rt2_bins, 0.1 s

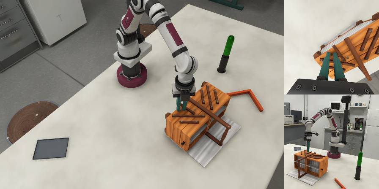R 397 -124 170, 0 0 -100, 72 69 0, 11. Camera 645 -603 921, -44 45 -78, 77 64 -6

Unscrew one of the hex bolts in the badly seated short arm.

0 128 128 128 128 128 96 217
